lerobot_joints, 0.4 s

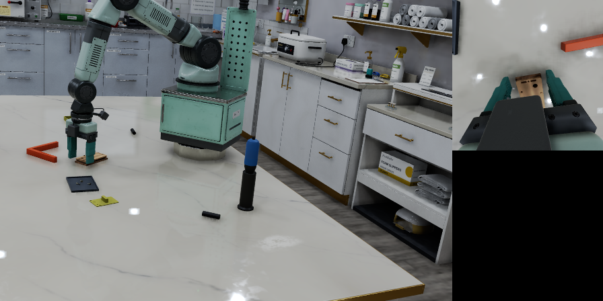R joints 32 56 -1 110 1 14 -24, 370 -267 26, -1 0 -100, -16 -99 0, 68. Camera 1778 732 598, -90 -32 -29, -36 93 10
{"j1.pos": 32.1, "j2.pos": 55.9, "j3.pos": -0.5, "j4.pos": 109.8, "j5.pos": 1.0, "j6.pos": 14.5, "j7.pos": -24.2, "grip.pos": 72}

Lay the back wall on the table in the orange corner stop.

{"j1.pos": 32.2, "j2.pos": 57.6, "j3.pos": -0.5, "j4.pos": 109.1, "j5.pos": 0.9, "j6.pos": 13.4, "j7.pos": -24.2, "grip.pos": 72}
